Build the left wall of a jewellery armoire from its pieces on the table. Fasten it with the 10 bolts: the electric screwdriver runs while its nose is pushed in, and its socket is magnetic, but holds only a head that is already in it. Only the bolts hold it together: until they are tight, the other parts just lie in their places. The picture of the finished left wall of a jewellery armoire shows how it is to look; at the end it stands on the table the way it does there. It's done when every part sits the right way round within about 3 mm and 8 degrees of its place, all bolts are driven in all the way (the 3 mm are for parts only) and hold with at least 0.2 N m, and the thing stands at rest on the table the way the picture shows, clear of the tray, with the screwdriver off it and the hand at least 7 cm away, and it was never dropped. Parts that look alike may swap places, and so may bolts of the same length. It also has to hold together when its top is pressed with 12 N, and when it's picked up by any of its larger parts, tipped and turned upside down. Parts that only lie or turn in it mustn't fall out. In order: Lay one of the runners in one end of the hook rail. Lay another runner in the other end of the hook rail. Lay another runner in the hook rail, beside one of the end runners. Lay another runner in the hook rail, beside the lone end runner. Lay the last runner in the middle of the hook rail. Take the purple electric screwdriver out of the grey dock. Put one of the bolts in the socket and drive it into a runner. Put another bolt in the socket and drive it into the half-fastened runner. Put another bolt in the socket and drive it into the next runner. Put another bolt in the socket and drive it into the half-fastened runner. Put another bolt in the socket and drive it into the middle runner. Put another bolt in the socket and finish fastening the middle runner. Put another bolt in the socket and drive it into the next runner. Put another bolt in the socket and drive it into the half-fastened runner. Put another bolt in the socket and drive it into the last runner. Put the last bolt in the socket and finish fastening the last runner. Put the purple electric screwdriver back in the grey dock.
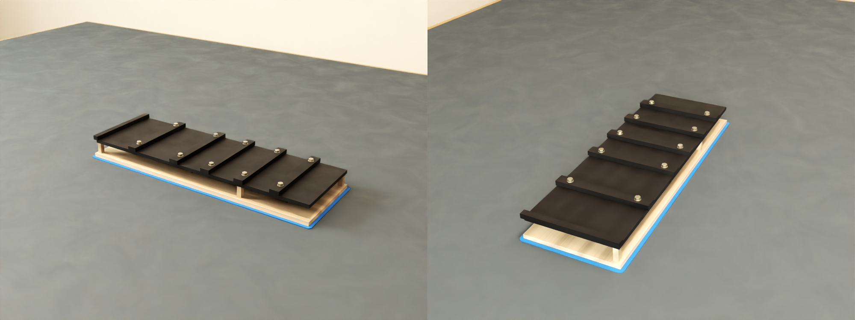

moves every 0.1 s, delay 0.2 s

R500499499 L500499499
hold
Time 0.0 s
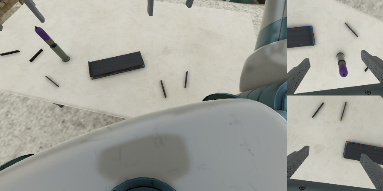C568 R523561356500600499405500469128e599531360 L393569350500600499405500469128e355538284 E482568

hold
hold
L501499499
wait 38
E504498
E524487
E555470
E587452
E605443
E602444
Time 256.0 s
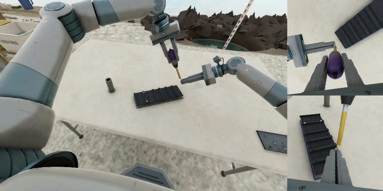C550 R560621383420557518522500598002e641583289 L543587388546588490414547520033e434533358 E514550

R497495501
R497497501
R498498501
R498499500
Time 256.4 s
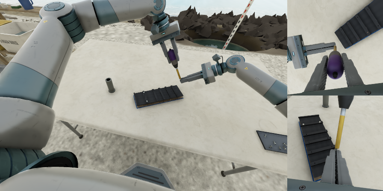C550 R559619383421558518523500597002e640582290 L543587388546588490414547520033e434533358 E514550

R498499499
R498498498
hold
R500497499
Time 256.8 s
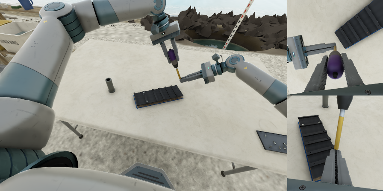C550 R558619384421558518523500597002e640582291 L543587388546588490414547520033e434533358 E514550

R500497500
R500497501
R499497501
R497497500
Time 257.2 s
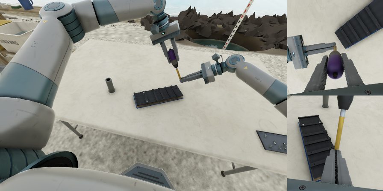C550 R558619384421558518523500597002e640582291 L543587388546588490414547520033e434533358 E514550

R496496499
R495494499
R495493500
R495492500
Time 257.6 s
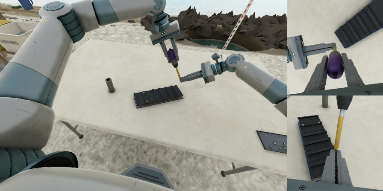C550 R558619384421558518523500597002e640582291 L542586388545588490414547520033e434532358 E514550

R495491500
R495492500
hold
R497494500
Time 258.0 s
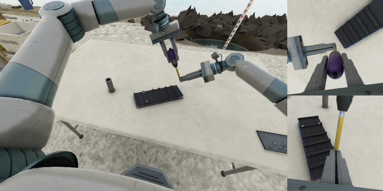C550 R557618384421559518523501597002e640581291 L542586388545589490414546520033e434532358 E514550

hold
R499497499
R500499499
R501500499
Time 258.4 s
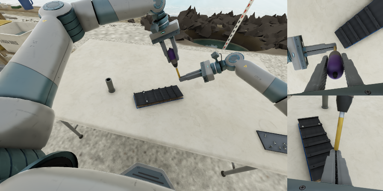C550 R557617384421559518523501597002e640581292 L542586388545588490414547520033e434532358 E514550

R501501499 L501501498
hold
hold
hold
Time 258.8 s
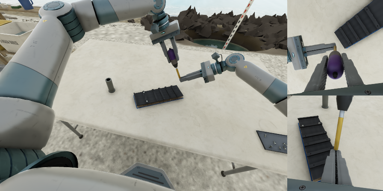C550 R558618384421558518523500597002e640581291 L542586388545589490414546520033e434532358 E514550

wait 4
R499499499
R500501499
R501503498
R502505496
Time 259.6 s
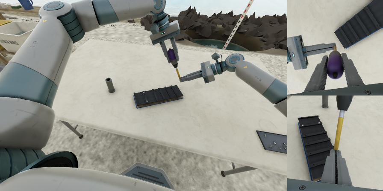C550 R558618384421558518523500597002e640582291 L542586388545589490414546520033e434532358 E514550

R502505494
R501503493
R500500494
R499500496
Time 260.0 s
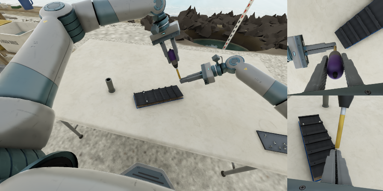C550 R558620383420558518523500597002e640583290 L543587387546588490414547520033e434533358 E514550

hold
hold
hold
hold
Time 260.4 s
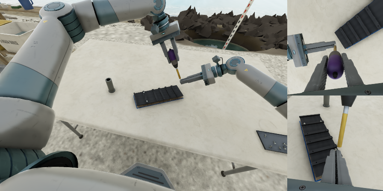C550 R559620382421558518523500597002e641583289 L543587387546588490414547520033e434533358 E514550

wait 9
R499498500501500502500
R500497502501500504500
R500495504501500505500
R499494504501500504500
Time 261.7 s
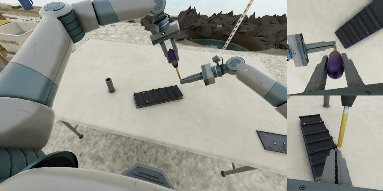C550 R559620382420558518523500597002e641583289 L543587387546588490414547520033e434533358 E514550

R498494502
R498495500
R499496500
R499496501
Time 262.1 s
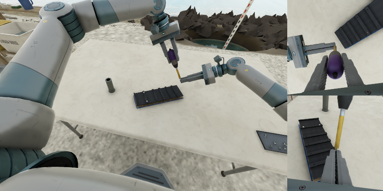C550 R558619384417553519522500597002e640585289 L543587387546588490414547520033e434533358 E514550

hold
R498498499
R498498497
R498498496
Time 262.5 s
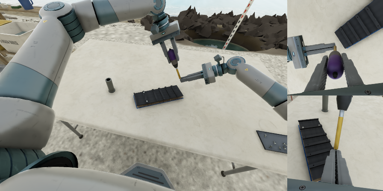C550 R558618384418553519522500597002e640584290 L543586388546588490414547520033e434533358 E514550

R499498497
R500498498500499501500
R500497500
R499497501
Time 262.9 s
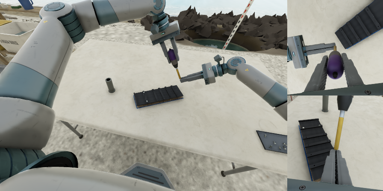C550 R558618383418553519523500597002e640584289 L543586387546588489414547520033e434533358 E514550

R498496501
R498496499
R497495498
R496494498
